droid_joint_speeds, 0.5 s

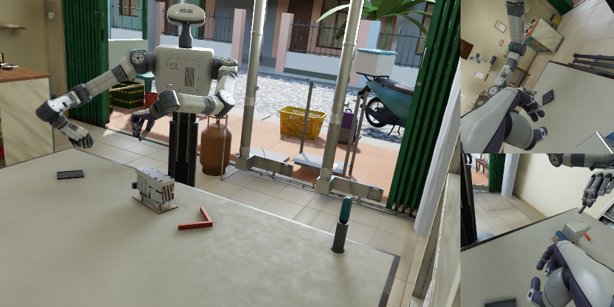R joints 31 54 -23 73 100 -101 -75, 456 -390 145, -27 10 -96, 10 99 7, 6, tips 18 32 106, 18 62 108, 7 44 74, -10 40 66, -21 39 60. L joints 70 -1 -56 51 100 -87 -97, 571 -124 262, 9 -34 -93, 72 67 -18, 16, tips 15 -31 124, 24 -62 126, 6 -62 125, -10 -40 66, -21 -39 60. Torso joints 750. Base. Camera 2140 196 778, -94 4 -34, 1 100 9

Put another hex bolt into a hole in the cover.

[-0.08, -0.11, -0.05, -0.48, -0.14, 0.09, -0.50, 0.94, 0.000, 0.000, 0.000, 0.000, 0.000, 0.000, 0.000, 0.000, 0.000, 0.000, 0.000, 0.000, 0.000, 0.000, 0.000, 0.00, 0.00, 0.00, 0.01, 0.00, 0.00, 0.00, 0.83, 0.000, 0.000, 0.000, 0.000, 0.000, 0.000, 0.000, 0.000, 0.000, 0.000, 0.000, 0.000, 0.000, 0.000, 0.000, 0.000, 0.000, 0.000, 0.000]
